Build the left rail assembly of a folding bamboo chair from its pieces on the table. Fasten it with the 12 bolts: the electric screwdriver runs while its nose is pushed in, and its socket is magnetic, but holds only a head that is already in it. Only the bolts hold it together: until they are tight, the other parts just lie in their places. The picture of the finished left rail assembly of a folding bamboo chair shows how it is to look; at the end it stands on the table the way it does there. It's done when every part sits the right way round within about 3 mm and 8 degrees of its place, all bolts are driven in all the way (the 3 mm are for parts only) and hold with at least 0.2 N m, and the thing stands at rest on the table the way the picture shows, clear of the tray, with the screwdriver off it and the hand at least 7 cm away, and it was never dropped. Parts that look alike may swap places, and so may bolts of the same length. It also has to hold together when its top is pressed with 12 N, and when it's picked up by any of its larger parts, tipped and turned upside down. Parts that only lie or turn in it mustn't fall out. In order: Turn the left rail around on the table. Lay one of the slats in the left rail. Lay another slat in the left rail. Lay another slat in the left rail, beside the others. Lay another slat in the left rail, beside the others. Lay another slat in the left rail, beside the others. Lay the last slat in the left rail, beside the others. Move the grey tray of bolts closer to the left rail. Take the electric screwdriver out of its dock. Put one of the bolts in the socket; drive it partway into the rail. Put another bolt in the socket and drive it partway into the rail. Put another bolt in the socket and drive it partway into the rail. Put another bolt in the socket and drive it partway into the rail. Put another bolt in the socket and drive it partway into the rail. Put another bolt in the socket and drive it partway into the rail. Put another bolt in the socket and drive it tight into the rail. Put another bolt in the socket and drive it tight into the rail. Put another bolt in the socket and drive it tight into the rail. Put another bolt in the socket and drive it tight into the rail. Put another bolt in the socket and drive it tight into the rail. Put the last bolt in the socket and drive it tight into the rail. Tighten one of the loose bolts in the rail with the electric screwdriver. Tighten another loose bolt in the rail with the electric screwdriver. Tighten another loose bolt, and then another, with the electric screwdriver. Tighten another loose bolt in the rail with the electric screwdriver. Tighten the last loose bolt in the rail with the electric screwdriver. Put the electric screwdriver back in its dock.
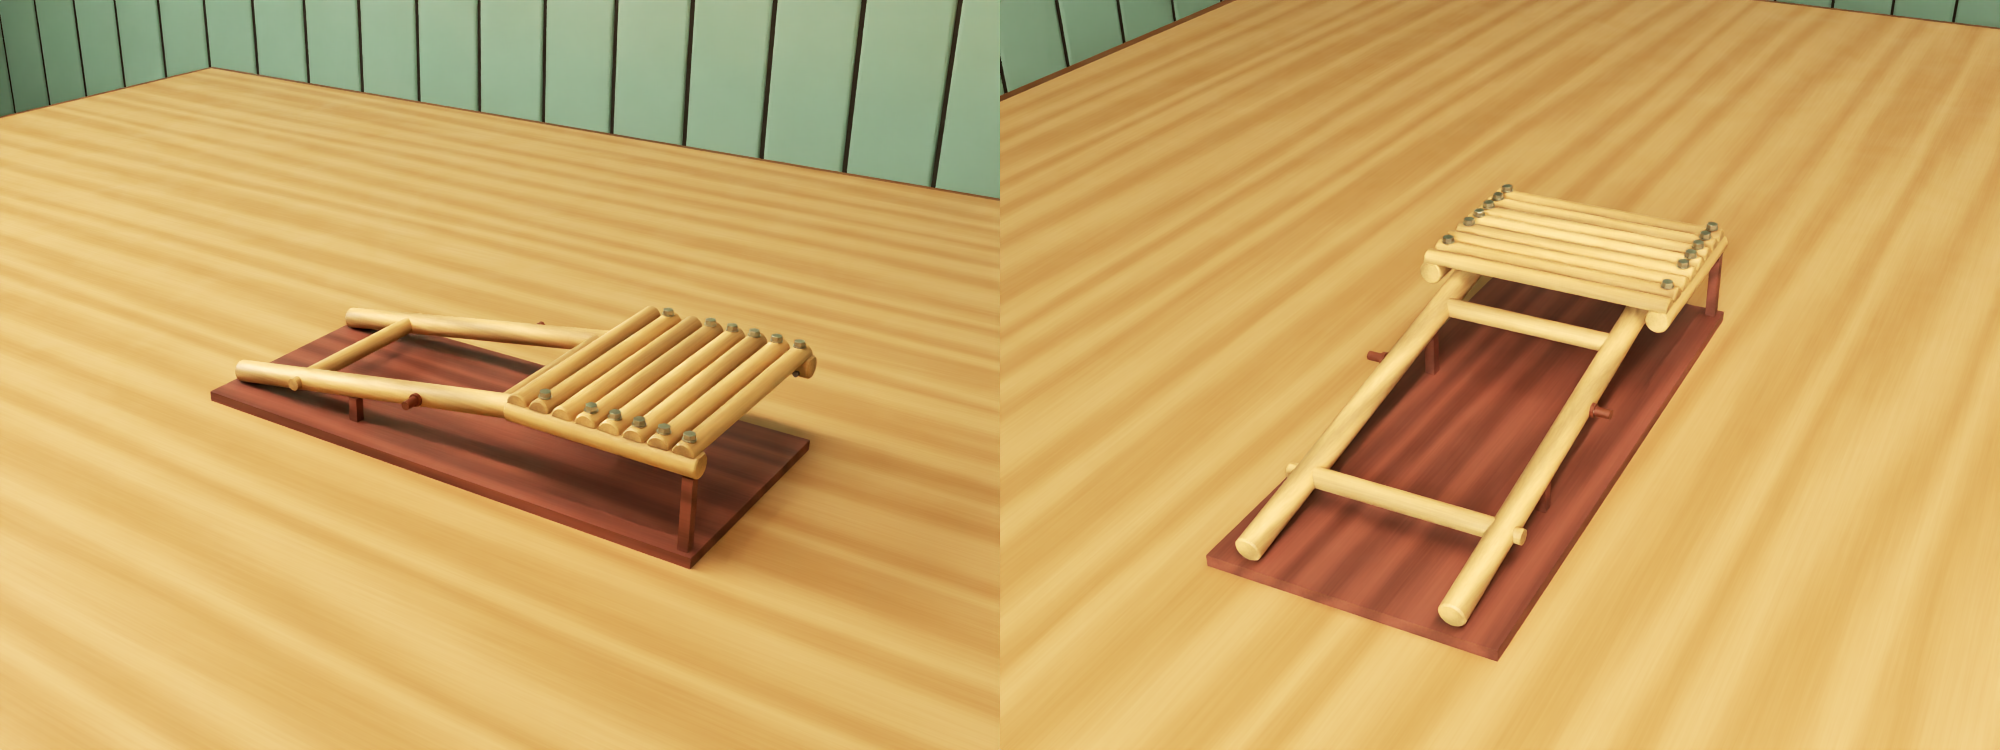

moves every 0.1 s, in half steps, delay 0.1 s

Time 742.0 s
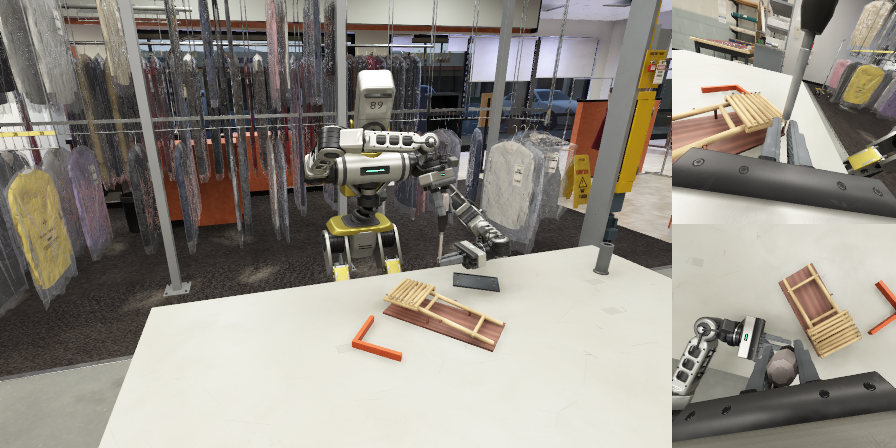C520 R584590513525592470422501437028e498538535 L582631516404513477476500597014e636625601

hold
L502498500
L508498502
L516498506502500498500
L526498510506498494500
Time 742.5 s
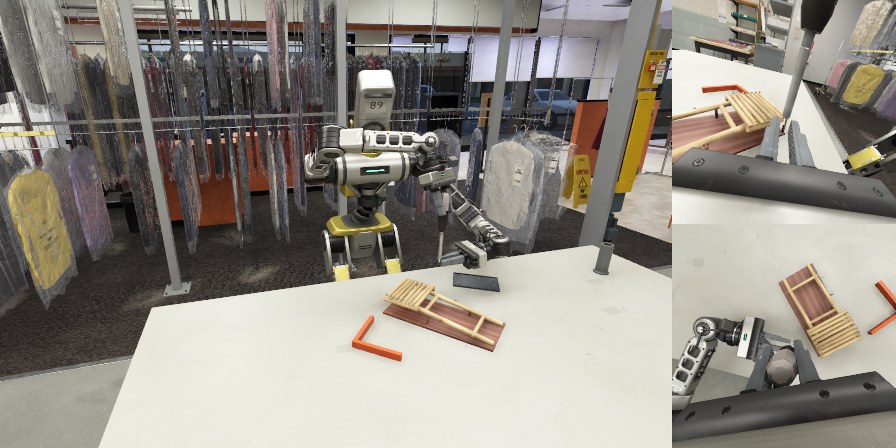C520 R584590513525592470422501437028e498538535 L583631516404513477476500597014e636624601

L536496514510498490495
R496500496 L542498518518496482500
R490502488 L544500520526494472500
R480506474 L544502522536490464500
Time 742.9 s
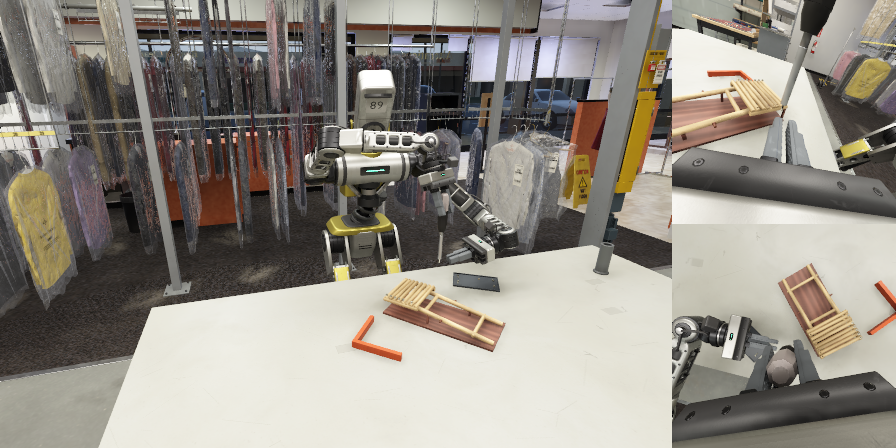C520 R583590513525592470422500437028e498538535 L591631519407526476473492596007e642620604

R470510462 L544502524540486458500
R464518454e470512488 L544504524542484454500
R466526454 L544506526540480454500
R472528462 L544512526538476454500
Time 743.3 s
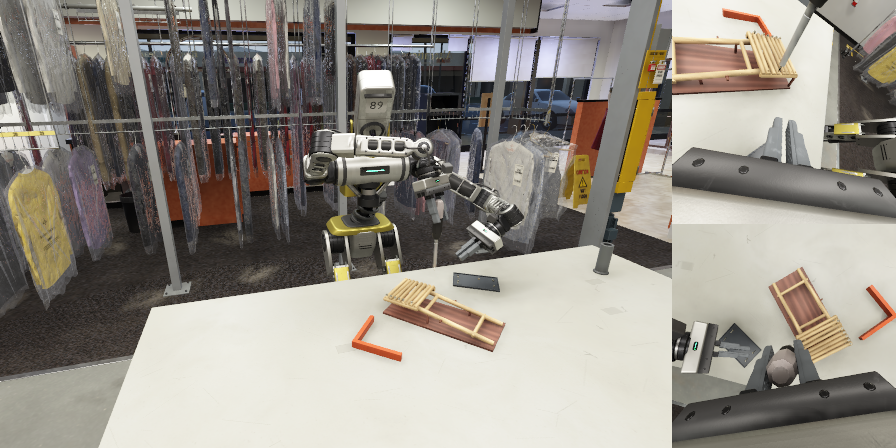C520 R576595502525592470422501437028e491542532 L603632525427565480454474585007e653605607

R480526476 L546518528536474454500
R488520486 L546526528534472452500
R494514494 L546534528530470450500
L548538528526468450500
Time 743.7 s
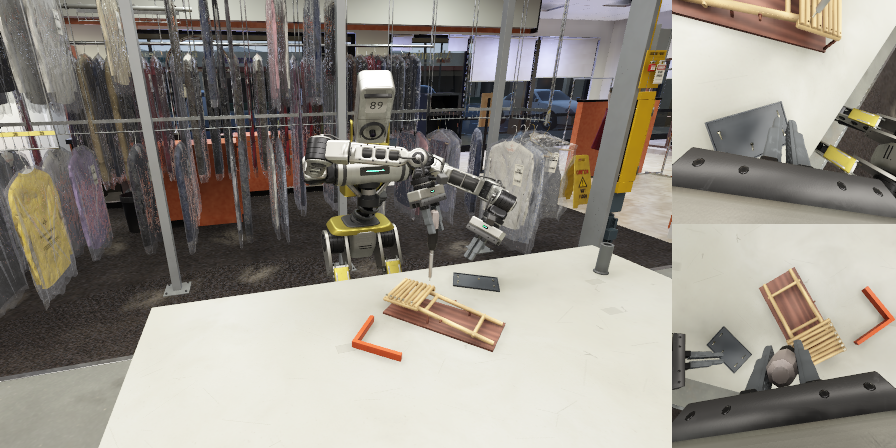C520 R573600498525592470422501437028e489545530 L613637532460591488428476565007e656598606

L550536526522468452500
L544532524518472458500
L534526520514476464500
L522518514510482474500
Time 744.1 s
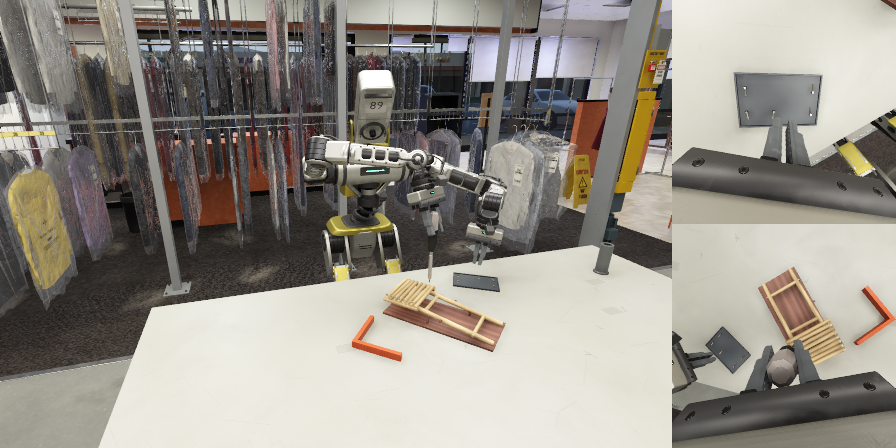C520 R573600498525592470422501437028e489545530 L622644537489599496412492546007e656597605

L514510508506490484500
L506504504502496492500
hold
hold
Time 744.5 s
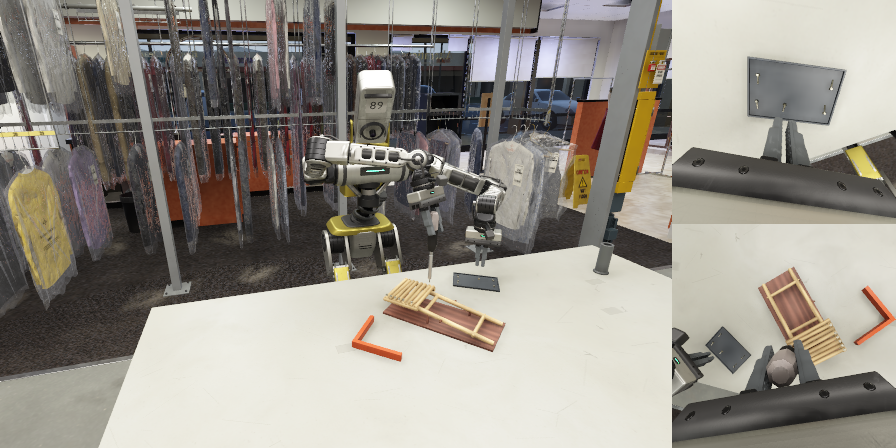C520 R573600498525592470422501437028e489545530 L624646538501600499408501539007e655597603

hold
hold
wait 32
L500502500
R500502500 L502516500
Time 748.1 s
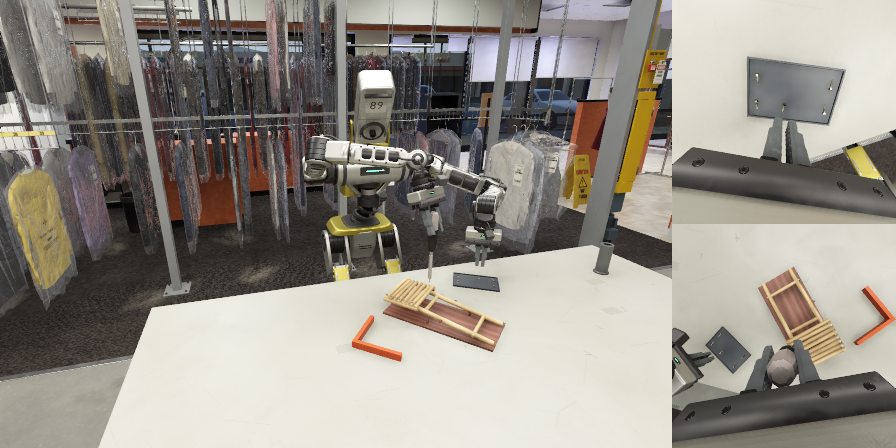C520 R573600498525592470422501437028e489545530 L624646538500600499408501540007e655597603

R500504498 L502532500502500500500
R500508498 L502544500
R500508498 L500548498
R500508500 L498538498
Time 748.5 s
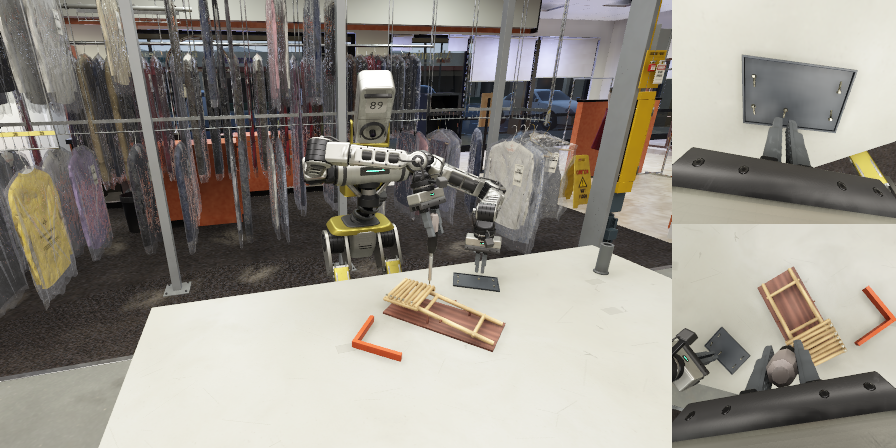C520 R573601498525592470422501437028e489545530 L625653538500600500408500540007e655599604

R500506500 L500524500
R500506500 L500512502
R498508500 L500506500
R498508502 L500504500
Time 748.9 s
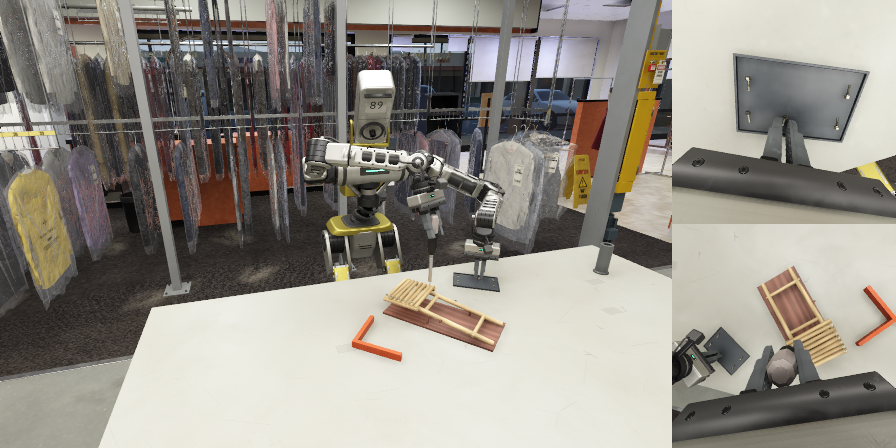C520 R573602498525592470422501437028e489546530 L624658538500600500408500540007e654601604

hold
hold
L500504500500500500497
hold
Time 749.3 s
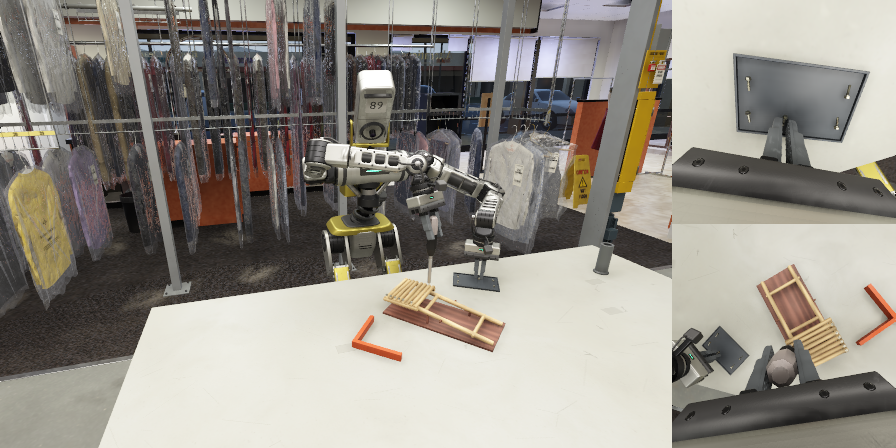C520 R573603498525592470422501437028e489546529 L624658538500600500408500540007e654601604

L502504500500500500497
hold
hold
L502504500500500500504
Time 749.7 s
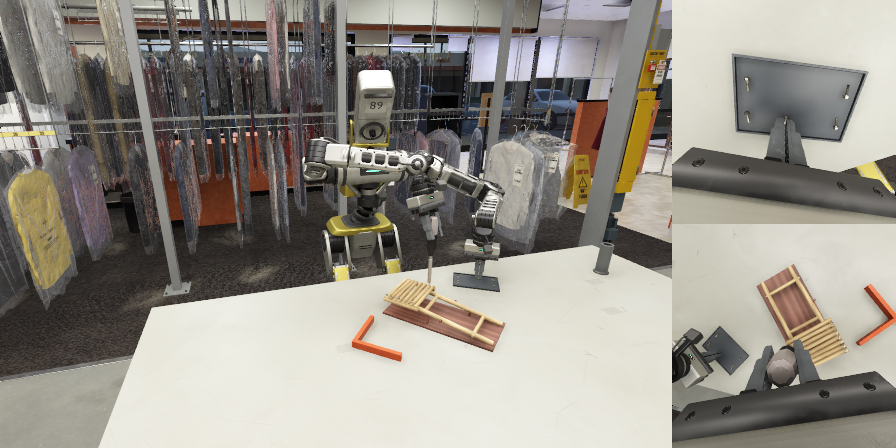C520 R573603498525592470422501437028e489546529 L624658538500600500408500540002e654601604

hold
hold
hold
hold
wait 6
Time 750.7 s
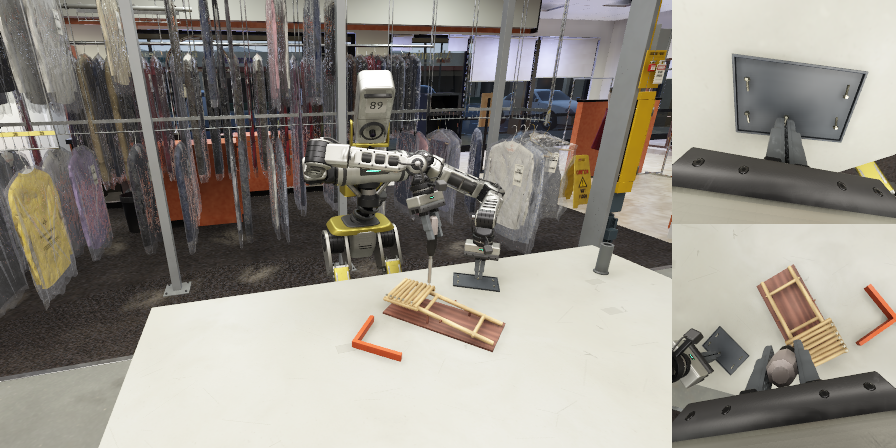C520 R573603498525592470422501437028e489546529 L624658538500600500408500540002e654601604

hold
hold
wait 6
R502500500
R502500498
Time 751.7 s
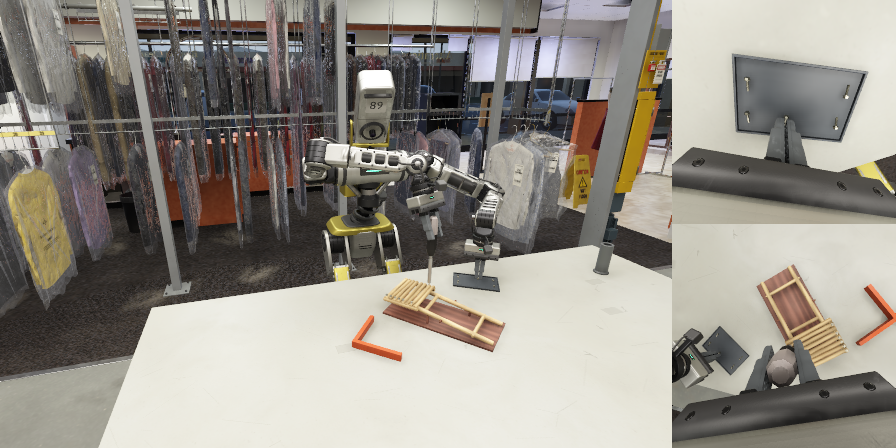C520 R573603498525592470422501437028e489546529 L624658538500600500408500540002e654601604

hold
R500502500
R500504502
R500506500e502496502
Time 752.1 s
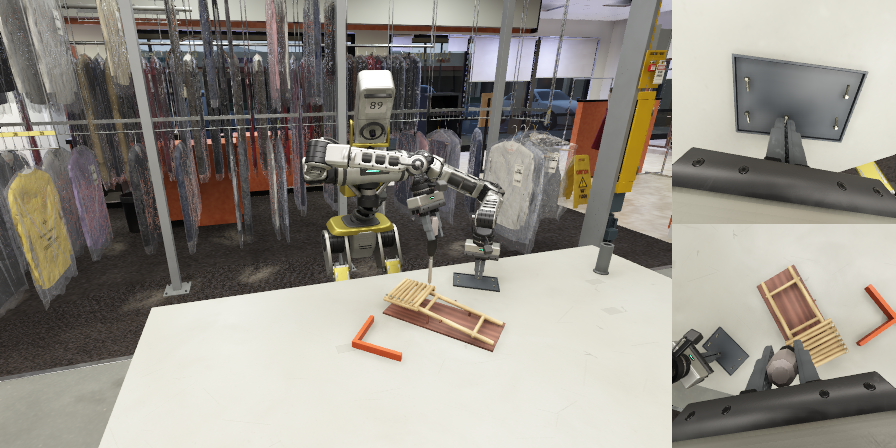C520 R573604498525592470422501437028e489547529 L624658538500600500408500540002e654601604

hold
R502504500
hold
hold
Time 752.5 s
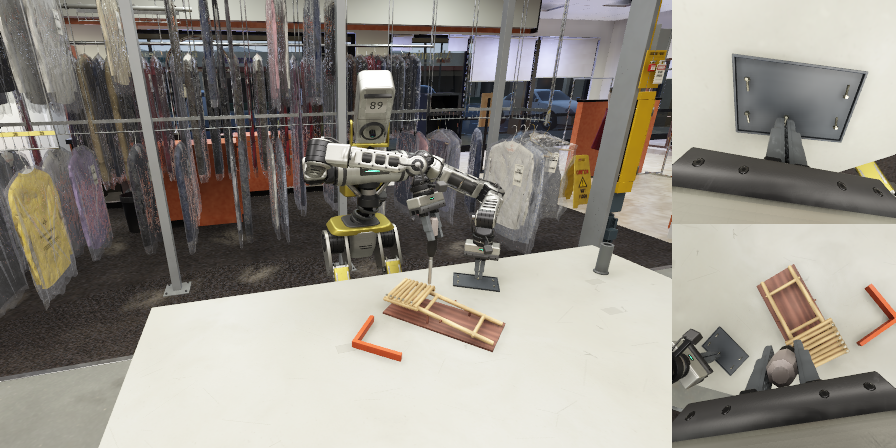C520 R573604498525592470422500437028e489546530 L624658538500600500408500540002e654601604

R500506500
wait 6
R500504500
hold
R498502500
hold
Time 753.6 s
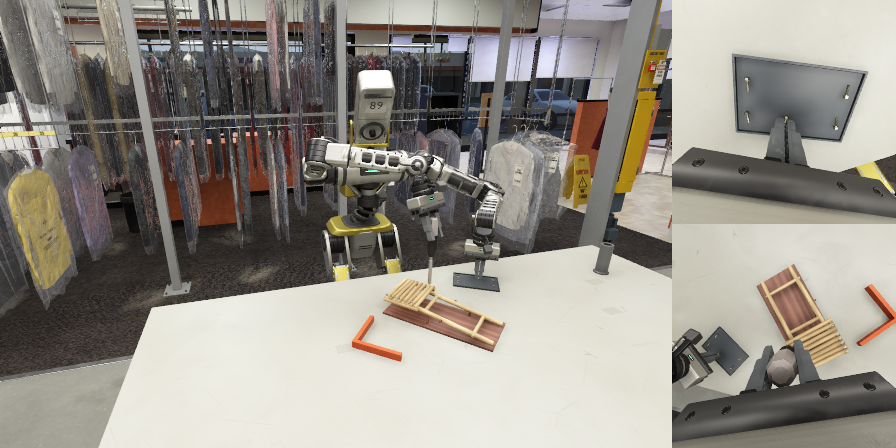C520 R573604498525592470422500437028e489546530 L624658538500600500408500540002e654601604

R496502500
hold
hold
hold
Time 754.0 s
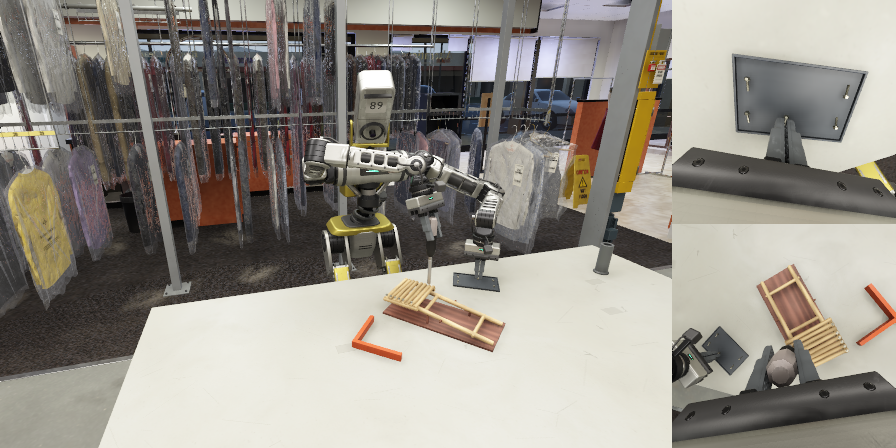C520 R572604498525592470422501437028e488546530 L624658538500600500408500540002e654601604

R502500498
R502500498
R504500498
R504500500
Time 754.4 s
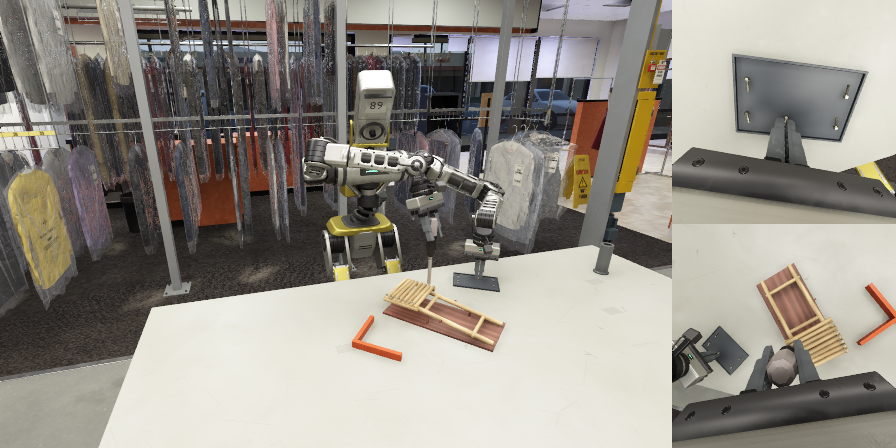C520 R573604498525592470422501437028e489546530 L624658538500600500408500540002e654601604

hold
R502500502
R500500502
hold
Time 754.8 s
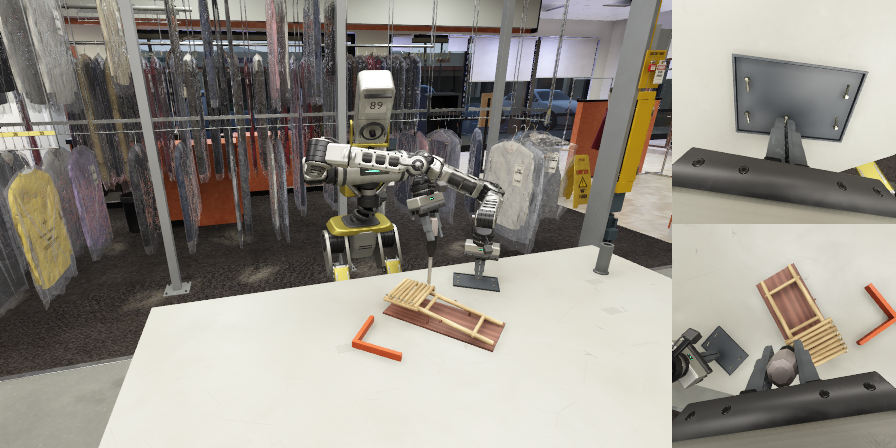C520 R573604498524592470422500437028e489546530 L624658538500600500408500540002e654601604

R498502500
hold
R500502500
R502502498
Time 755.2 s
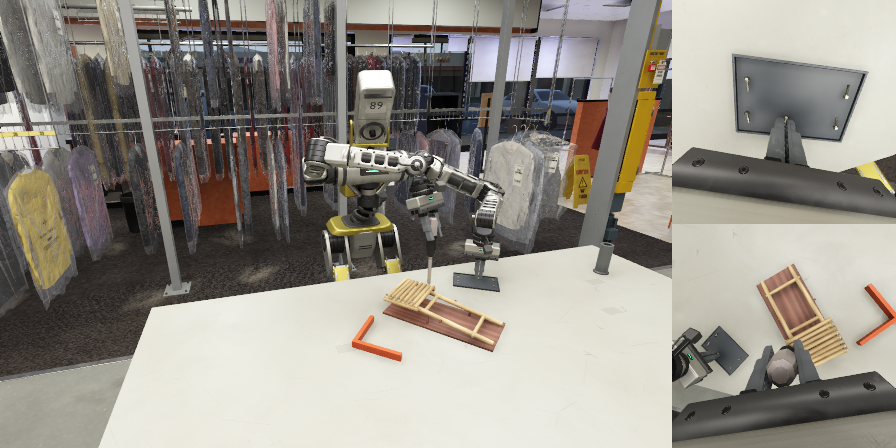C520 R573604499525592470422501437028e489546530 L624658538500600500408500540002e654601604

hold
hold
hold
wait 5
L502502500
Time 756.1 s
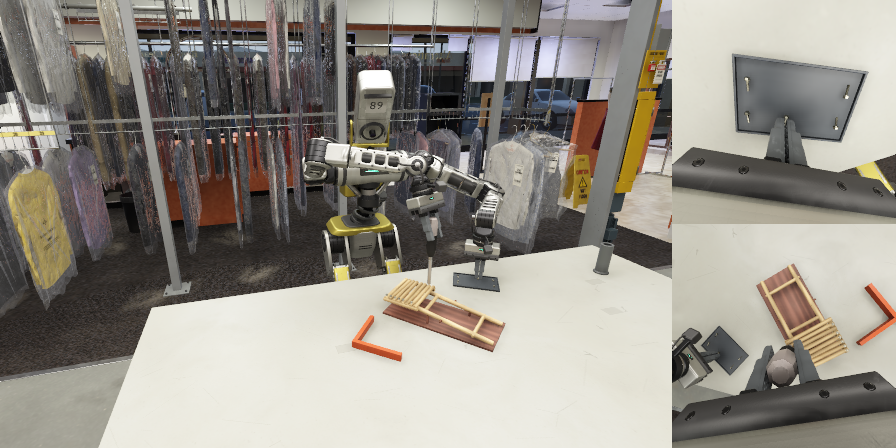C520 R573604498525592470422500437028e489546530 L624658538500600500408500540002e654601604

L502494500498502502500
R502504500 L498482496496504508500
R500506500 L486470486490510516500
R500508500 L472464472484514524500
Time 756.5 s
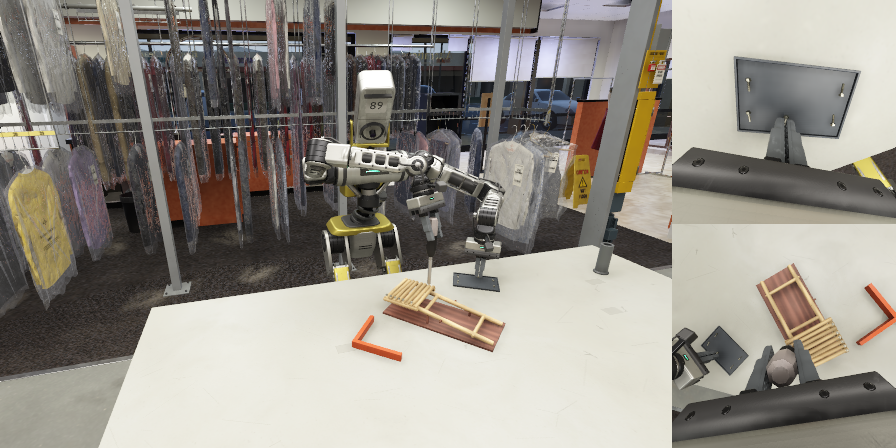C520 R573604499524592470422500437028e489546530 L624655537495600497409497542002e655600605

R500508498 L456468452478518532500
R502510498 L440476434474522538500
L428480426468524540500
R500508500 L424480420464524540500
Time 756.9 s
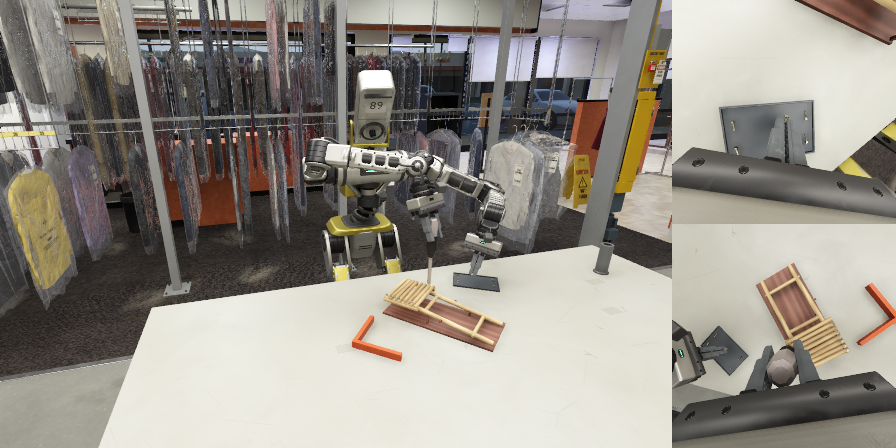C520 R573605498524592470422500437028e489546529 L613649525469594483420484557002e654601604

L422478418462522540500
L422478418460522540500
L424480420460520538500
L426480422458516536500
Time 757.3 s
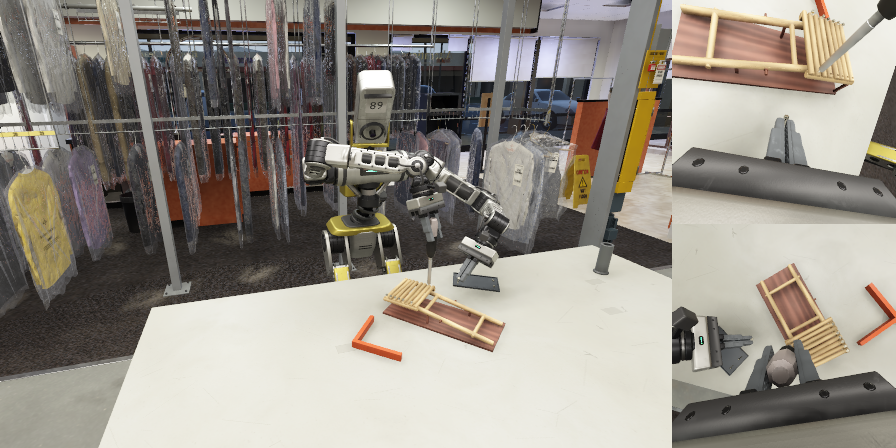C520 R573605499525592470422500437028e489546530 L594643505436568465439483577002e645611595

L426484426454514536500
R500508498 L428490434456514534500
L434502450462510530500
L446510464470506522500
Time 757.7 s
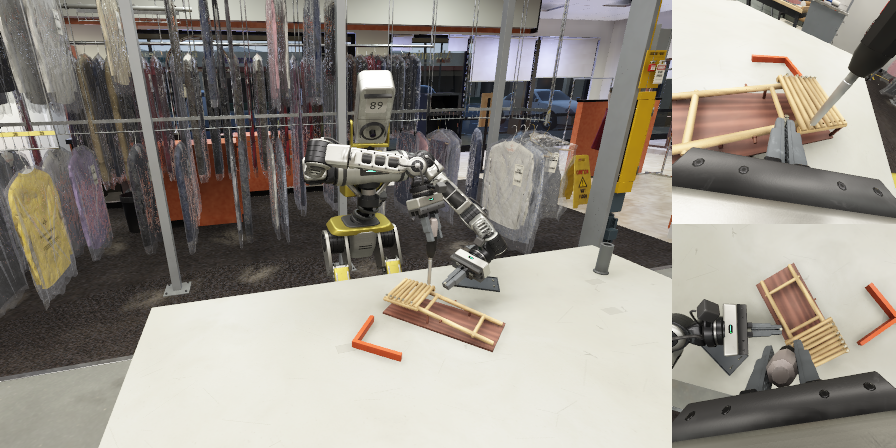C520 R573605498525592470422501437028e489546529 L578641491418537455450495587002e631622587

L464516480482504512500
R500508500 L480516490492502506500
L490516494498500502500
L496514496
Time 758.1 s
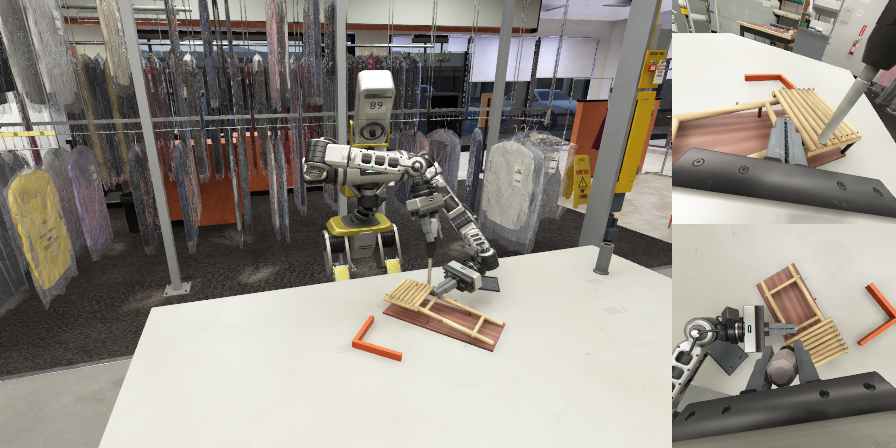C520 R573605499525592470422500437028e489546529 L573644488416527454452500588002e624625585

L500510498
R500508498 L502510500
hold
hold
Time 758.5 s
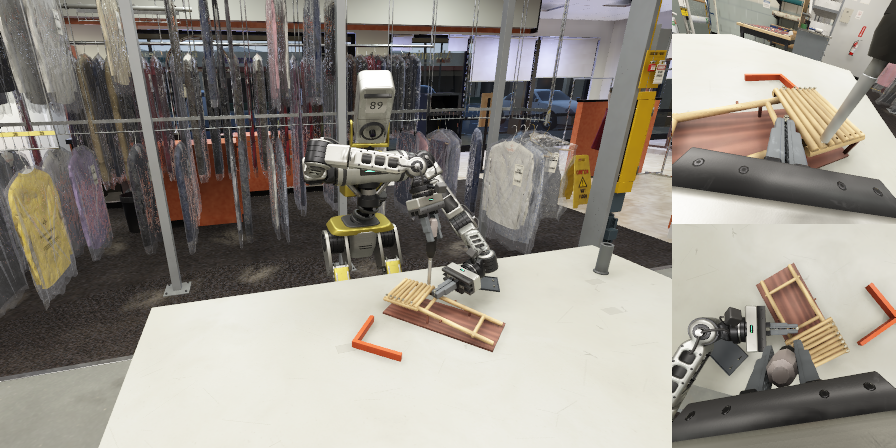C520 R573605499525592470422500437028e489546529 L572645488415527454452500588002e623625585

hold
R500510498
hold
hold
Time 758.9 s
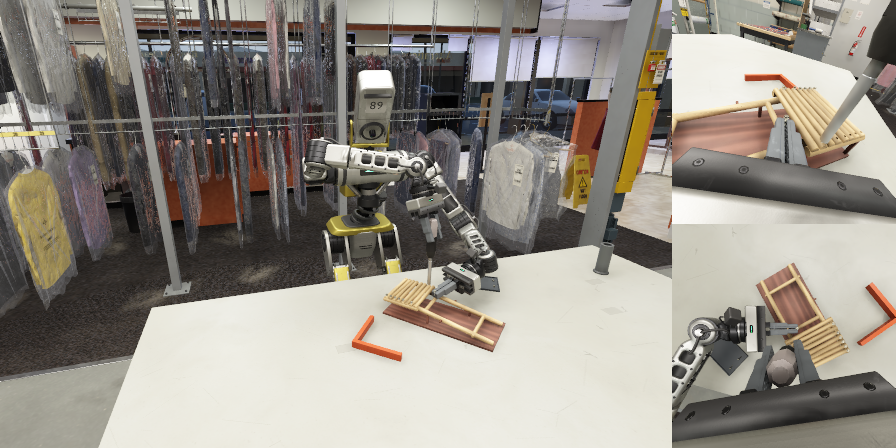C520 R573605499525592470422501437028e489547529 L572645488415527454452500588002e623625585

hold
hold
hold
hold
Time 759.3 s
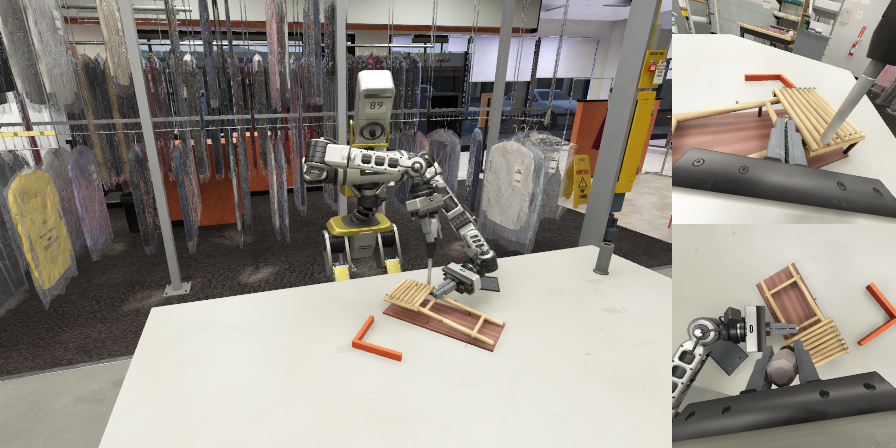C520 R573605499525592470422501437028e489547529 L572645488415526454452500588002e623625585

R502508500
hold
R500510500
hold
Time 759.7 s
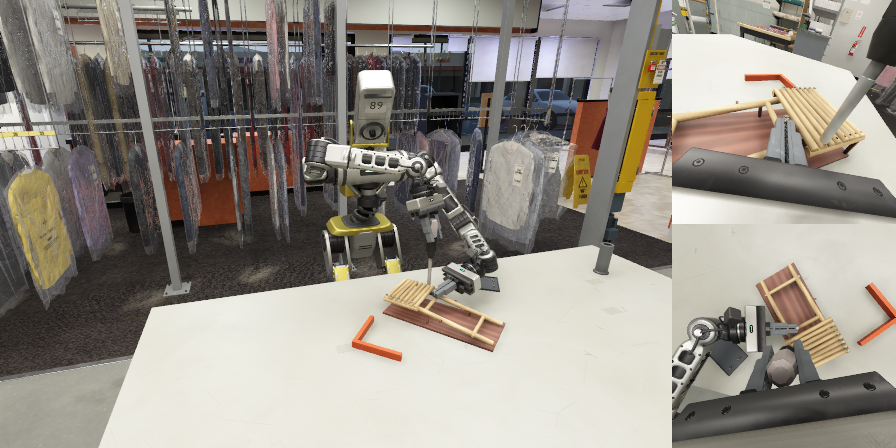C520 R573605499525592470422500437028e489547529 L572645488415526454452500588002e623625585

hold
hold
R500510498
hold
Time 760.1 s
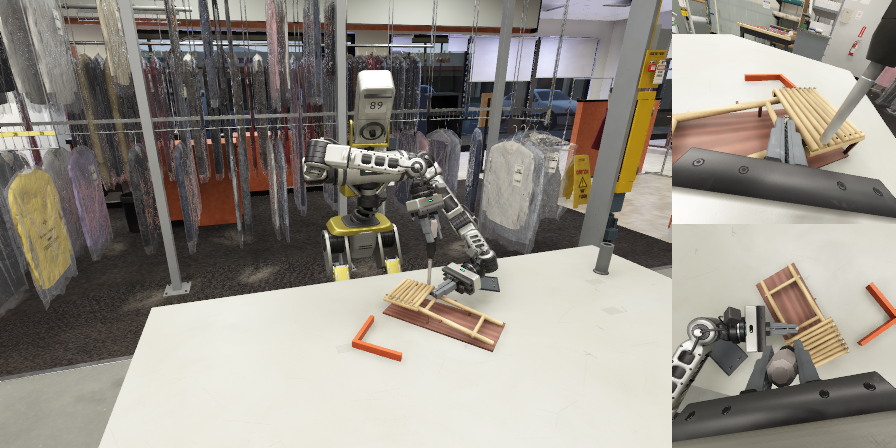C520 R573606499525592470422500437028e489547529 L572645488415527454452500588002e623625585

hold
hold
hold
hold
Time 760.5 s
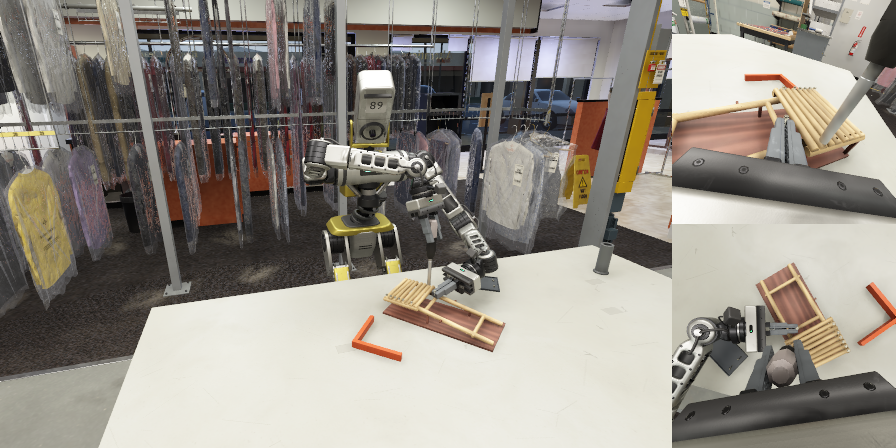C520 R573606499525592470422500437028e489547529 L572645488415527454452500588002e623625585

hold
hold
hold
hold
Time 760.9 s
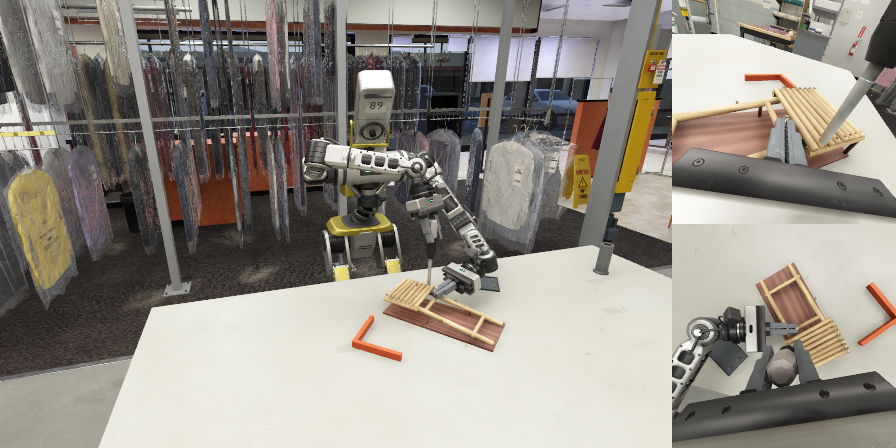C520 R573606499525592470422500437028e489547529 L572645488415527454452500588002e623625585

R502510498
hold
hold
hold
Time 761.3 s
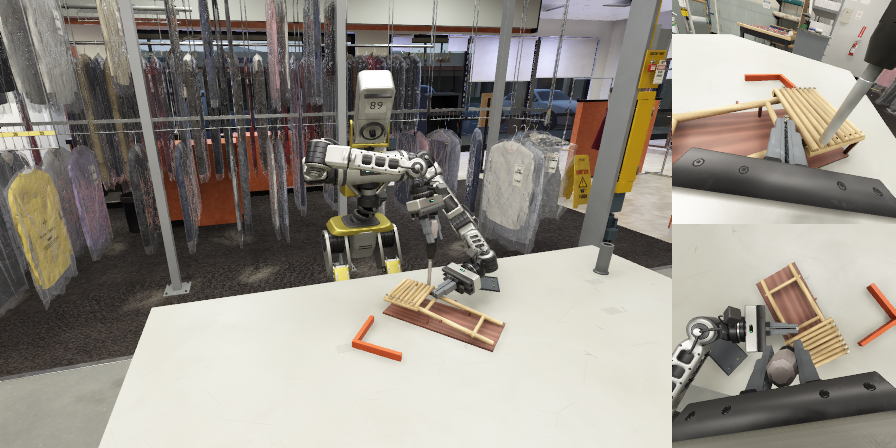C520 R573606499525592470423500436028e489547529 L572645488415527454452500588002e623625585

hold
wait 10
R500506498
R500504498
R500502500
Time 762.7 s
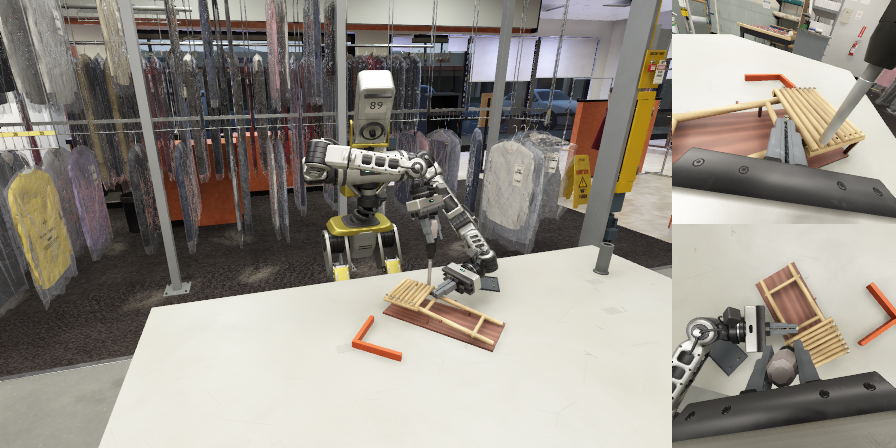C520 R573606499525592470422500437028e489547529 L572645488415527454452500588002e623625585

R500496500
R500488498
R500474498
R502456502 L502506500
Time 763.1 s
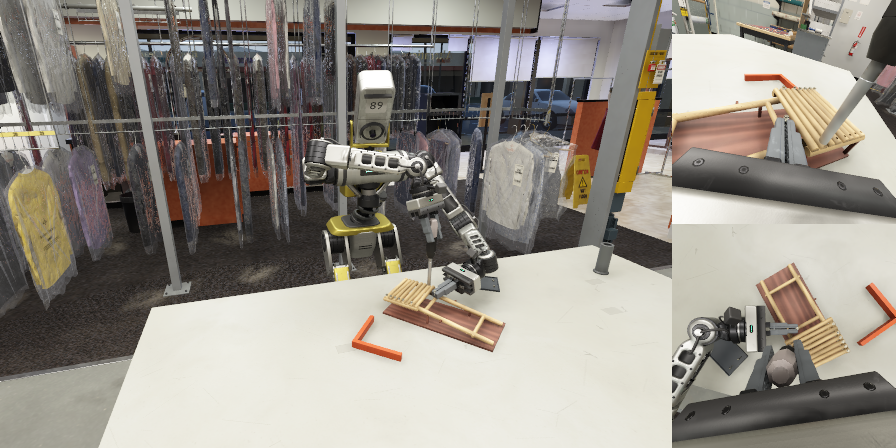C520 R573604498525592470422501437028e489546530 L572645488415526454452500588002e623625585

R504450504e504474510 L504502500
R510444512 L508494508500502498500
R518440522 L514484518500504502500
R526446534 L518476536498510506500
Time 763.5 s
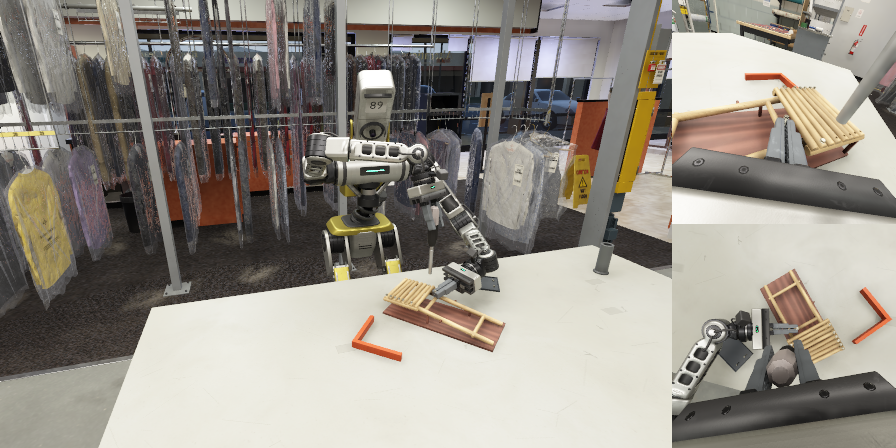C520 R574594500525592470422501437028e490542531 L573644488415528454453500588002e624625585

R532456544 L524474552498516508500
R534470544 L526474568496522510500
R530482540e526482516 L526472580494524512500
R522494530 L522474578496522512500
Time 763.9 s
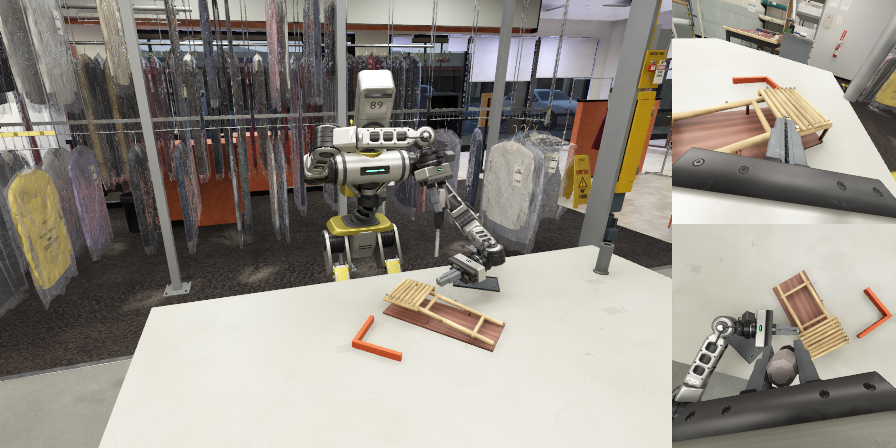C520 R581584510525592470422500437028e497536536 L579638501408521465465500594002e632625594

R514500520 L516472568498518510500
R506502510 L510476550498512508500
L504482532498508504500
L500490516
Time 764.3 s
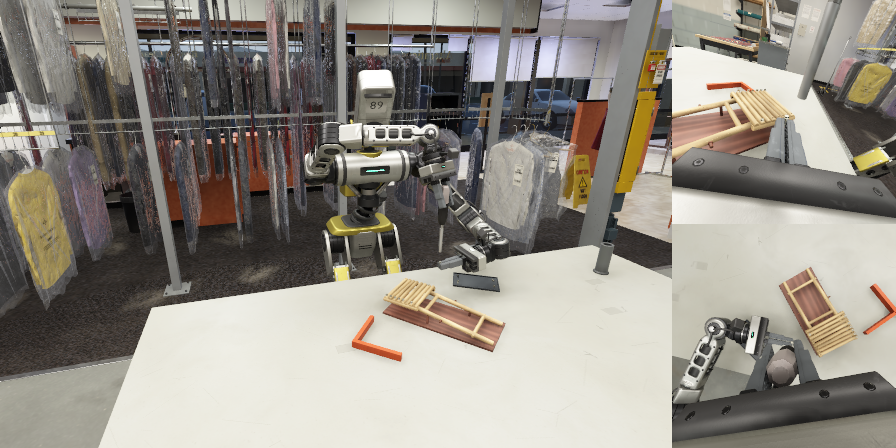C520 R584584513525592470422500437028e498535537 L582633515404514475475500597002e636625601

L500496506
L500500502
hold
hold
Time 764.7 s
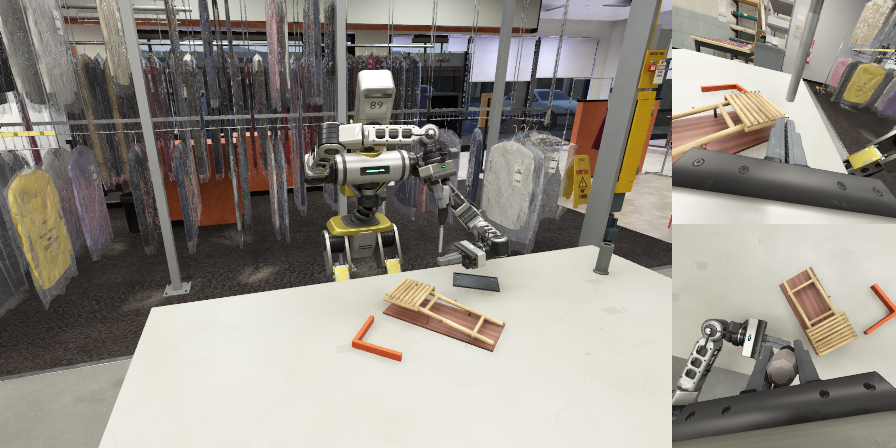C520 R584584513525592470422501437028e498536537 L582631516404514476476500597002e636625601

hold
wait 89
R500502500
R500508502
R500514502
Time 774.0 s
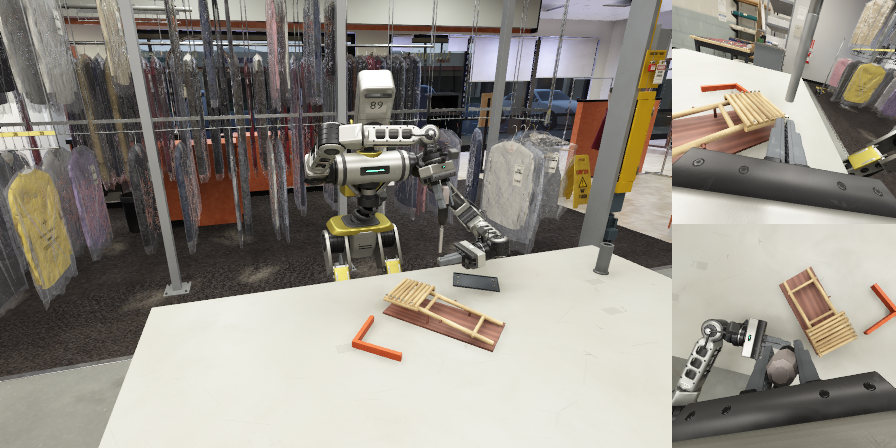C520 R584585513525592470422501437028e498536536 L582632516404514476476500597002e636625601

R500520502
R500522502
R500518502
R500510502
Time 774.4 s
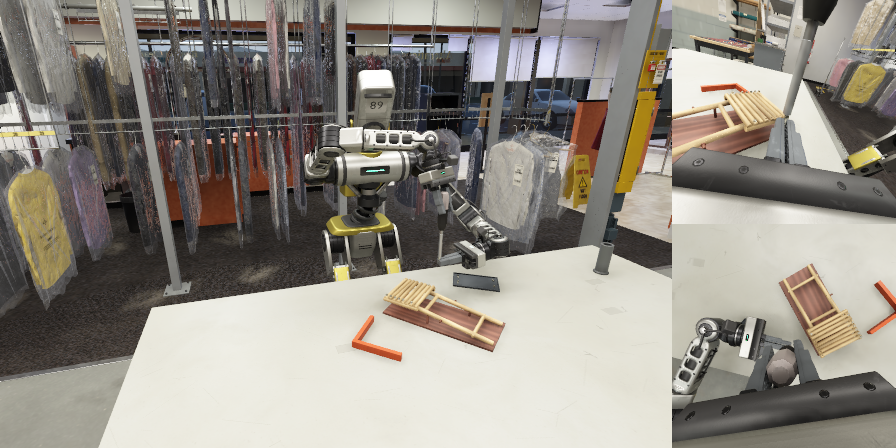C520 R584589514525592470422500437028e498537536 L582632516404514476476500597002e636625601

R500508502 L500498500
R500510500 L500496500500500502500
R500514500
R500514500
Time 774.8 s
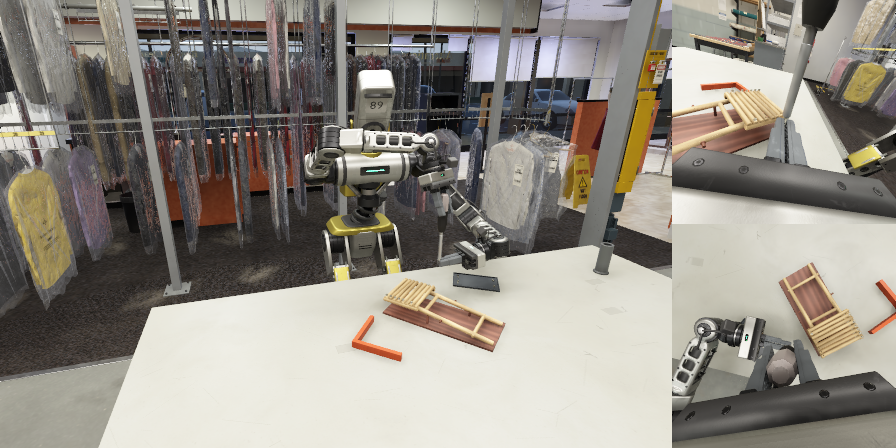C520 R584591514525592470422501437028e498538535 L582632516404514476476500597002e636625601

R500514500
hold
hold
R498504500
